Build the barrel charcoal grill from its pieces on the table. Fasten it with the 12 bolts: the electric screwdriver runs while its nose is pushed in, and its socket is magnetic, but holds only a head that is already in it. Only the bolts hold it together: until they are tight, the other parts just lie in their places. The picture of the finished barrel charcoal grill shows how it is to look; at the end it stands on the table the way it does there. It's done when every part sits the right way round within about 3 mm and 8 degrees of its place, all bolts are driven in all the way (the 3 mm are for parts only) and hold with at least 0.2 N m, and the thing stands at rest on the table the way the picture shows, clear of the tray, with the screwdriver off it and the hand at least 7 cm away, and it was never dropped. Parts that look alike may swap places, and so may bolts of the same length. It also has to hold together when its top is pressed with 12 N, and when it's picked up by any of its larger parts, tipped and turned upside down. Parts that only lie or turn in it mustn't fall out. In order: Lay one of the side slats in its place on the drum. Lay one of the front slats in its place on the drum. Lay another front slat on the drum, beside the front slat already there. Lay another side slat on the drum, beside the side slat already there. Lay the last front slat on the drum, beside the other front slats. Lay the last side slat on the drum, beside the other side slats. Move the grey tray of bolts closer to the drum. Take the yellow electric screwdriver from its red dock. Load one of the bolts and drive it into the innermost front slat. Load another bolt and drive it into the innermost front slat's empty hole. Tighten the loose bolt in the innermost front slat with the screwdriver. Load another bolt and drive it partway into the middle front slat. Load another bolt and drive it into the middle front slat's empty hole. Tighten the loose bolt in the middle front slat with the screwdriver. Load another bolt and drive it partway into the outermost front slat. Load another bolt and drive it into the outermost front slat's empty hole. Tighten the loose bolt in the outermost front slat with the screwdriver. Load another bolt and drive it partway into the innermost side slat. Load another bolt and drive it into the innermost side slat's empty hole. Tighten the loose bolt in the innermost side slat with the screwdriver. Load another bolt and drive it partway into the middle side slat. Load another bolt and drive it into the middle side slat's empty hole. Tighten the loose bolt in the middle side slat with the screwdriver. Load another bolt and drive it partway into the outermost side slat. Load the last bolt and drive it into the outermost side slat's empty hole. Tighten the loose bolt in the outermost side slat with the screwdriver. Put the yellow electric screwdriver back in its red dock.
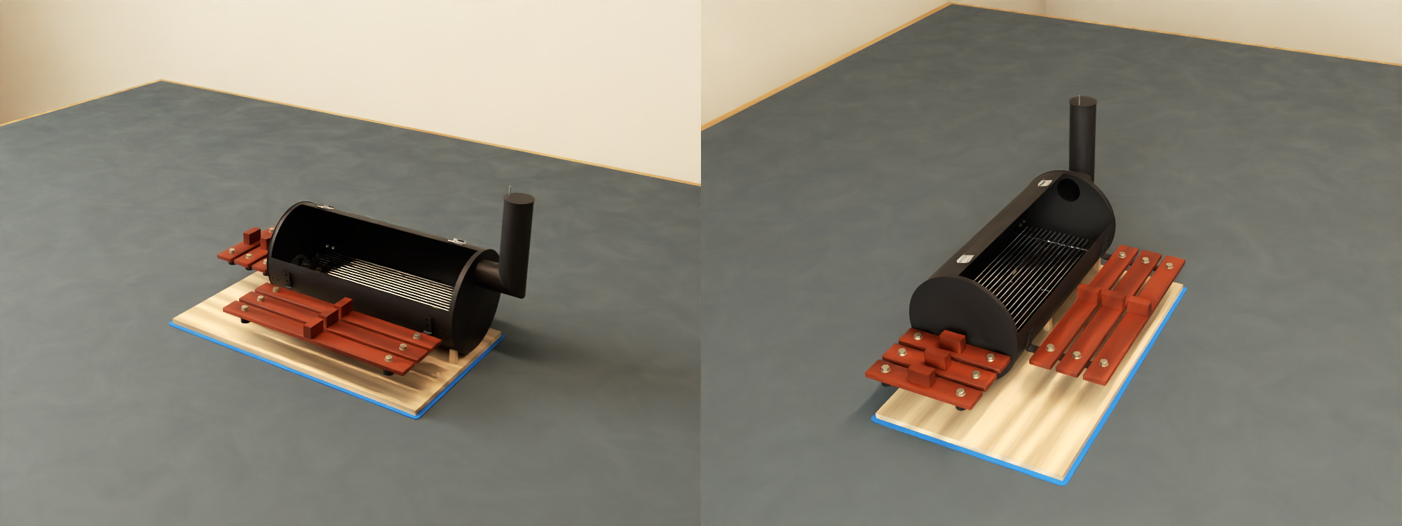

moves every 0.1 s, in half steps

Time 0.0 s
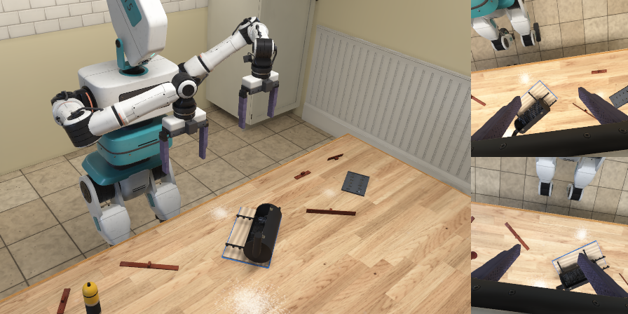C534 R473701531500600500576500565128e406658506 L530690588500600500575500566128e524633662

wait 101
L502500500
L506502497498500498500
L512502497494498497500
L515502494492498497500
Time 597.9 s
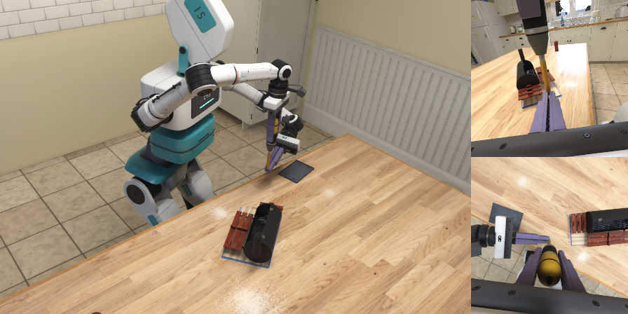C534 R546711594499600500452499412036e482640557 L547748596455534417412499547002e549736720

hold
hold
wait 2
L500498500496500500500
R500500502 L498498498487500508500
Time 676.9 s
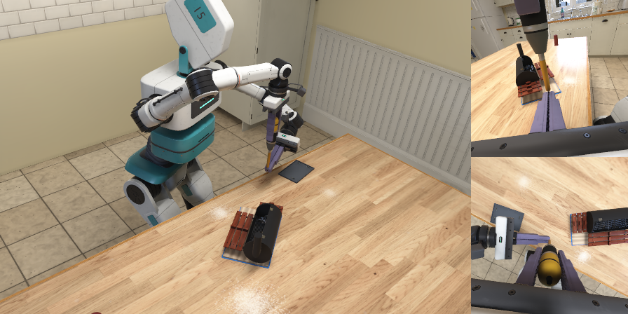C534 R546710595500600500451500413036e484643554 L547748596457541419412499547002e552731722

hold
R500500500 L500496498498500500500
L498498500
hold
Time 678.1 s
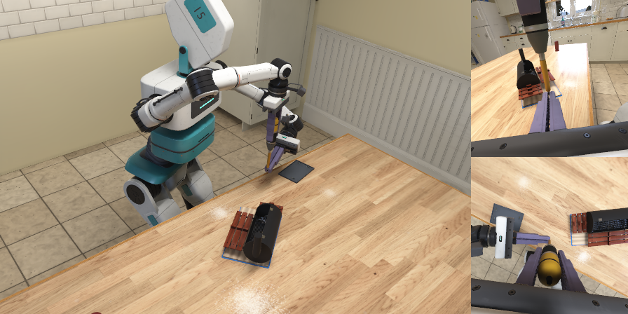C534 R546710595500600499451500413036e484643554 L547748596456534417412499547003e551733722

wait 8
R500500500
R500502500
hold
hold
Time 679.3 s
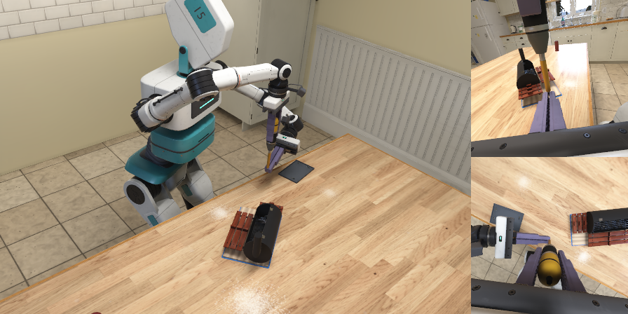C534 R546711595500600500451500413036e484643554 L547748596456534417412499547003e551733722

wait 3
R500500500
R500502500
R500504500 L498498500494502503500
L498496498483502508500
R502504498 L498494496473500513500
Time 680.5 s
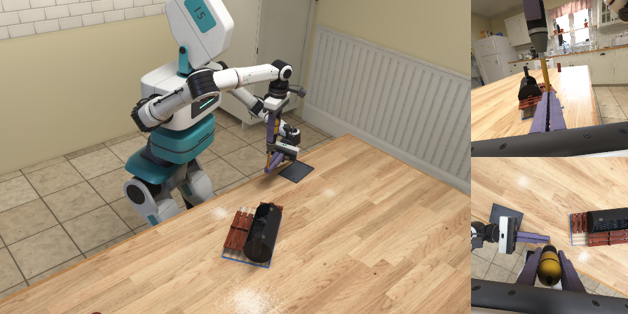C534 R546711595499600499451499413036e484643554 L546748595453506412412499547003e542744720

R500508500 L498496498485500508500
L498494498491500505500
hold
L498496500
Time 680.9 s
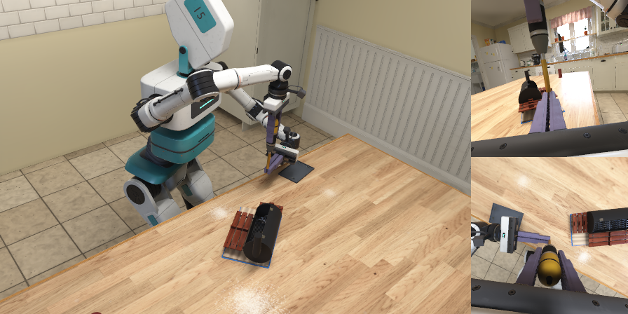C534 R546712595499600500451500413036e484643554 L546748595453500412412499547003e539747719

hold
R502502500
R500498500500500500500 L500500500500500500500
hold
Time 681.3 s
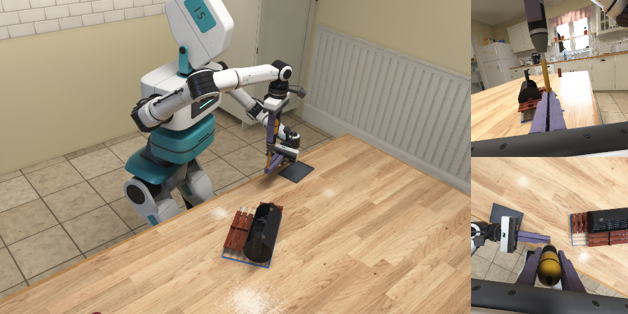C534 R546711595499600500452500413036e484643554 L546748595453501412412499547003e540747719

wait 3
L500498500
L500498500500500500514
hold
hold
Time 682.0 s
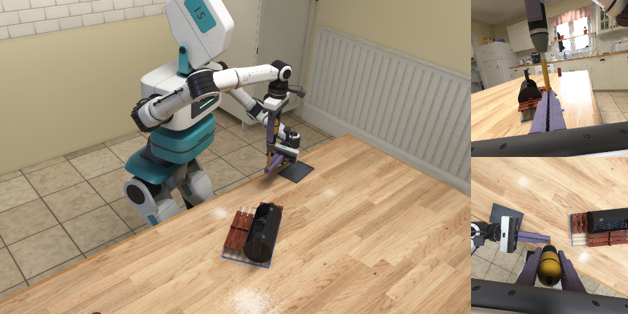C534 R546712595500600500452500412036e484643554 L546748595453501412412499547002e540747719

L500498500498500500500
hold
hold
hold
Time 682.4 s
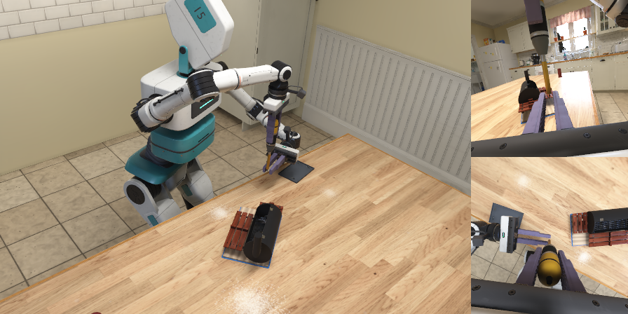C534 R546712595500600500452500412036e484643554 L546748595453500412412499547016e540747719

hold
hold
hold
hold
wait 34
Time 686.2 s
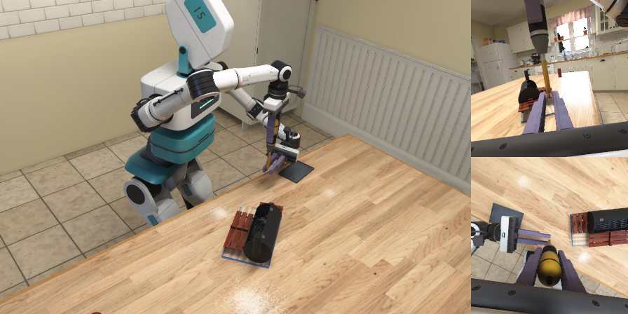C534 R546712595500600500452500412036e484643554 L546748595453500412412499547016e540747719

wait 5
R500490500
R498480500
R496474498
R493472493
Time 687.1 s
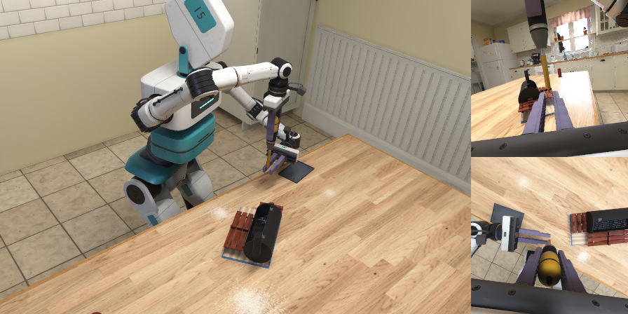C534 R546709595500600500452500412036e484642554 L546748595453500412412499547016e540747719

R487480477 L500502502506500497500
R479494460 L502506504513500492500
R469506445 L507508505521500487500
R462516436 L511508509528500485500
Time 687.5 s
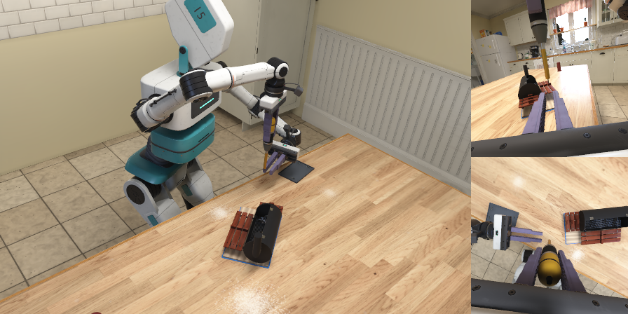C534 R542707587500600500452500413036e478642548 L547749596453511413412499547016e543743721

R459522428 L511508511532498482500
R457526425 L512510513532498482500
R457528425e447514448 L514510512532498484500
R457530427 L516510512532498484500
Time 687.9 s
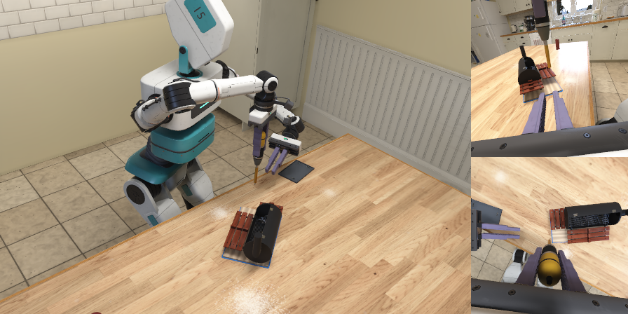C534 R532714571500600500452500412036e467645535 L550751598457538418411499546016e551732723

R461530426 L516510512534498482500
R463530426 L516512514534498482500
R466530434 L516512514532496484500
R474530449 L516514516532494484494
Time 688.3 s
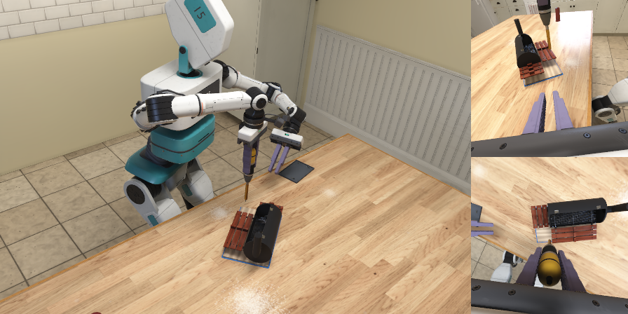C534 R524721555500600500452500412036e456651525 L553754601465562430410500544016e557723720

R482530468 L516512516534494484500
R492528487 L516512518534492484500
R498520496e500502500 L516512518533492486504
L519514520533490486500
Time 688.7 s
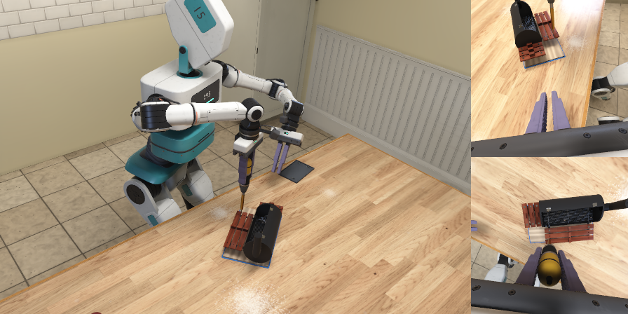C534 R522727550499600500452500412036e453654523 L557756605478581446408500538010e562716714

L518512518533488488500
L518510518533488488500
L519510520533486488500
L519510520531484490500
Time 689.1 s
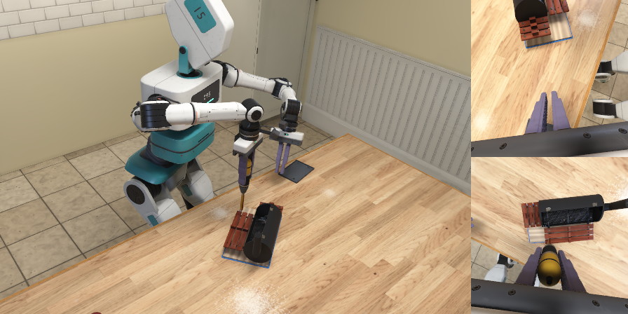C534 R521727550499600500452500412036e453654523 L561759609490594467404500529010e566711705

L519510520529480492500
L519510520529478492500
L517510520528476495500
L517508520526474497500
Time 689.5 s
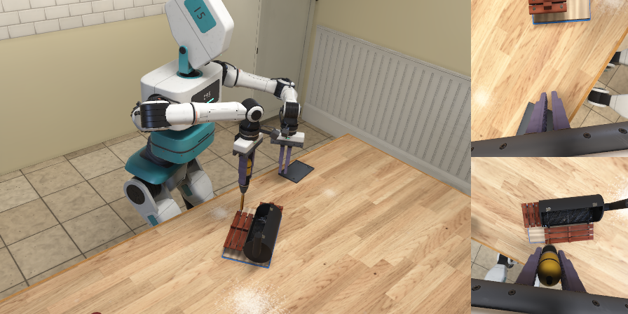C534 R521727550499600500452500412036e453654523 L565761613499599487401500513010e567707696

L517508520524472499500
L514510518522472499497
L514510518520470500505
L516508518516466500500
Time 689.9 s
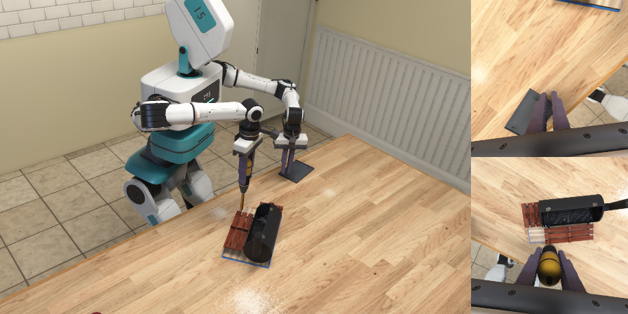C534 R522727550499600500452500412036e453654523 L568763617500600503400500494010e567706689

L516508516512466503500
L514508512510466503500e501484492
L512508513508464501500
L514506512506464501500
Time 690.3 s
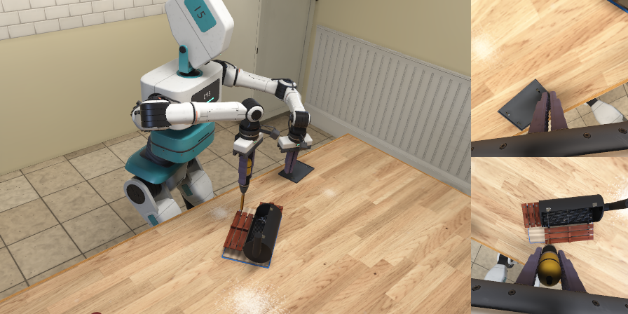C534 R522727550500600500452500412036e453654523 L572765620496599512407500464005e567703687

L516508514504464503500
L516506512504464502500
L514506512502464500500
L511508511500464500500
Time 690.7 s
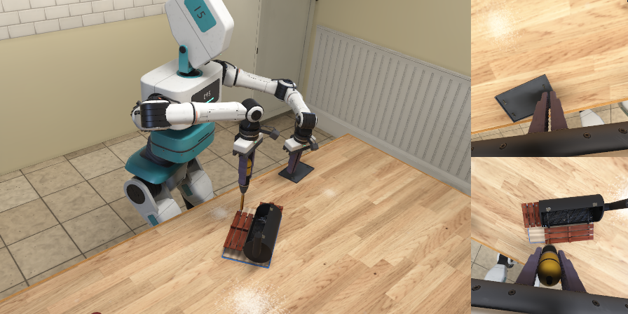C534 R521727550499600500452500412036e453654523 L575767623491599514418501442005e567705688

L509514507500472500500
L505518505500484500500
L502514504500492500500
hold
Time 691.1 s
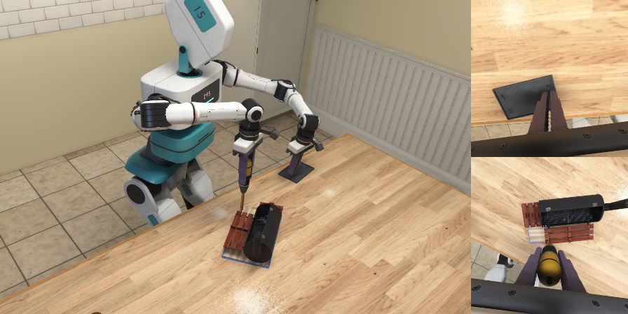C534 R522727550499600500452500412036e453654523 L577770625488599512430500428005e567706690

L500502500
hold
hold
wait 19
R504500500 L500504500
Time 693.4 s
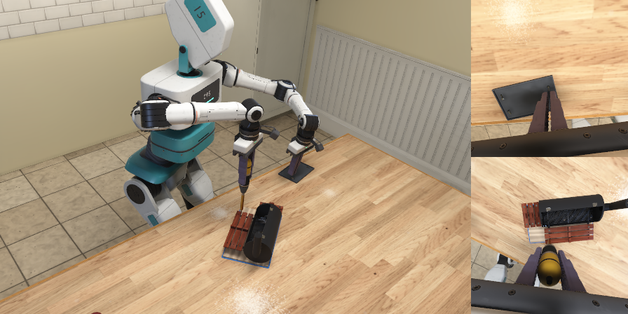C534 R522727550499600500452500412036e453654523 L577770625488599512430500428005e567706690

R513502494 L500510500
R517506492 L498516500
R511508495 L496516500
R504506498 L496512500
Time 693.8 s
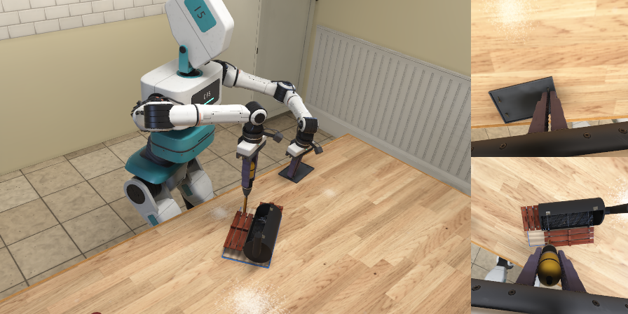C534 R524729549499600500452500412036e455655523 L576774625488599512430500428005e567708690

hold
hold
R500498500
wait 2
R500498502
R500500502
R500500502
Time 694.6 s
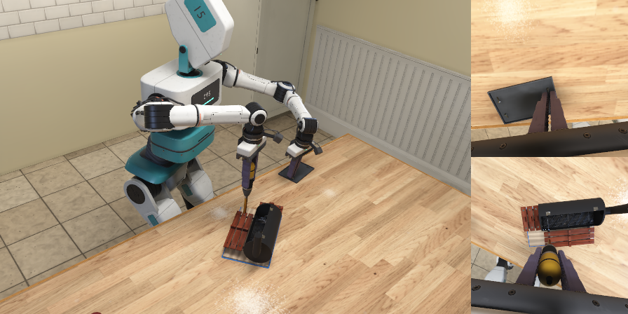C534 R524730549499600500452500412036e455655523 L576774625488599512430500428005e567708690

hold
hold
hold
hold
hold
R498496500
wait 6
R500500500 L502500502
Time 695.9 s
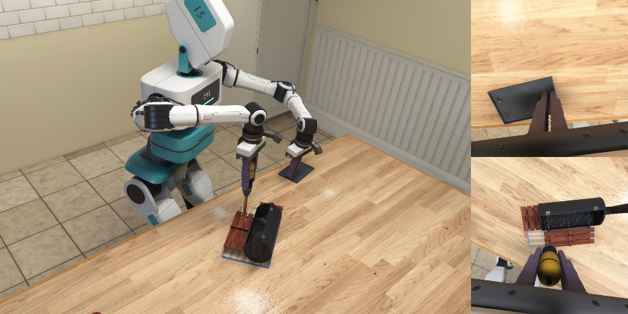C534 R524730549499600500452500412036e455655523 L576774625488599512430500428005e567708690

R500504500 L502502502
R500506500 L502504500
L502506500
hold
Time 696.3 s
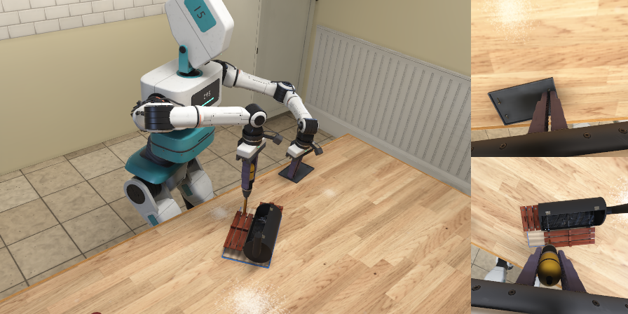C534 R524731549499600500452500412036e456655523 L577774625488599512430500428006e567708690

L500504500
L502504500
L502502502
L504502503
L505502505
L505504505
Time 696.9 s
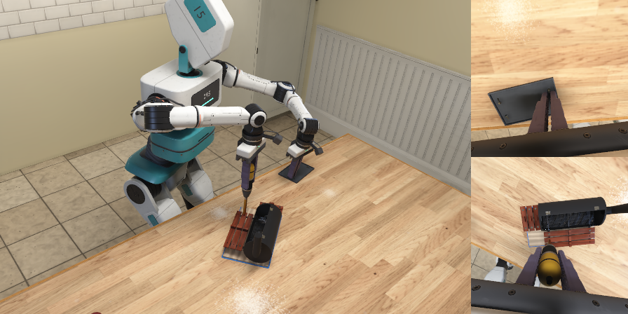C534 R524731549499600500452500412036e455655523 L577774625488599512430500428006e567708691

hold
hold
L500502498
hold
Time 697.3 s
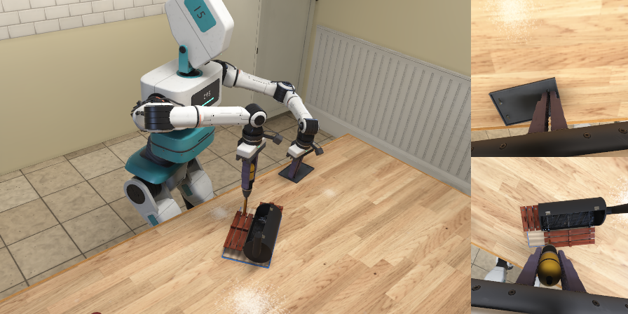C534 R524731549499600500452500412036e455655523 L577775625488599512430500428005e567709691

L498504500
hold
hold
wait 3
L498504500500502500494
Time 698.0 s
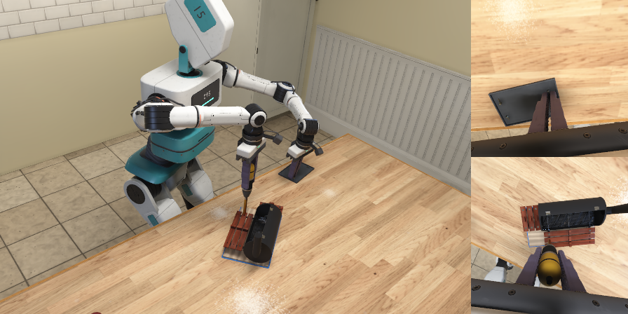C534 R524731549499600500452500412036e455655523 L577775625489599512430501428006e567709691

R500500498
R500502498 L498504500500500502500
R500502498
R500502500
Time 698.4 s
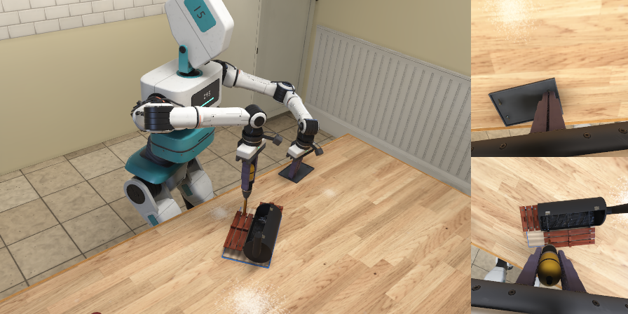C534 R524732549499600500452500412036e455656522 L577775625488599512430500428001e567709691

R500502500
hold
hold
hold
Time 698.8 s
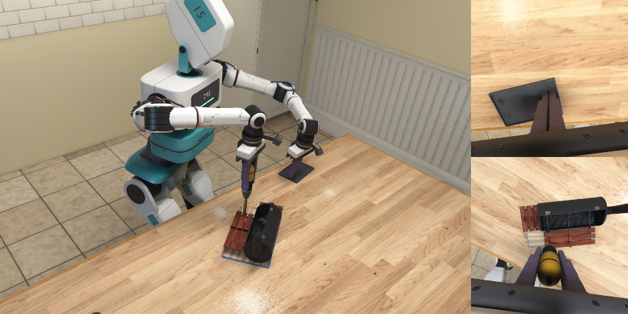C534 R524732549500600500452500412036e455656522 L577775625488599512430500428001e567709691

hold
hold
hold
hold
hold
R500500500
hold
R500502500
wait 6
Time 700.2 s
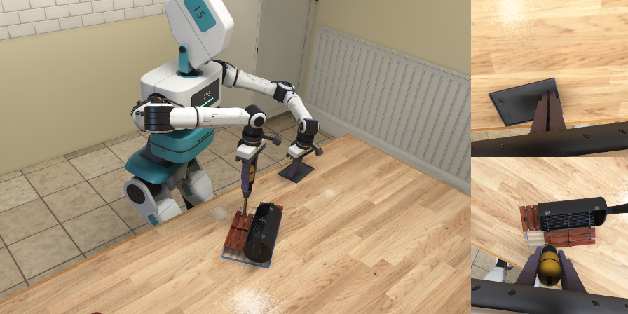C534 R524732549500600500452500412036e455656522 L577775625488599512430500428002e567709691

R498504498
hold
R500502498
R502502498
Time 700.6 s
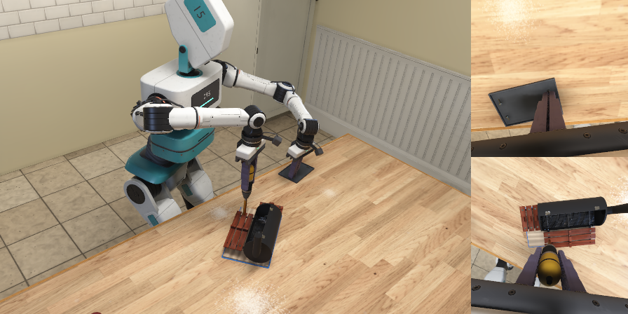C534 R524732549500600500452500412036e455656522 L577775625488599512430500428002e567709691

R504502498
R504502500
R504502503
hold
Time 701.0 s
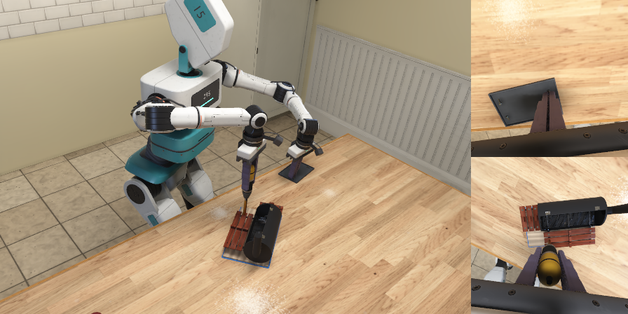C534 R525732549499600500452499412036e456656522 L577775625488599512430500428002e567709691

R500502504
R498502502
R496502500
R496502497
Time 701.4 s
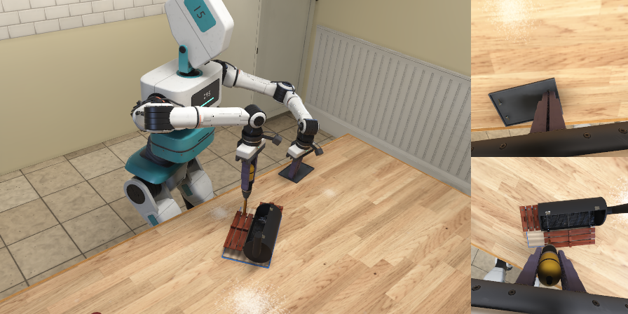C534 R524732549500600499452499412036e455656522 L577775625488599512430500428002e567709691

R497502494
R501502494
R503502494
R504502498
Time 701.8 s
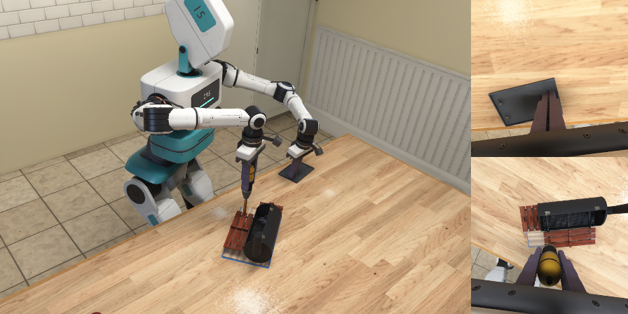C534 R524732548499600501452501412036e455656522 L577775625488599512430500428002e567709691

R502502500
hold
R500502500
hold
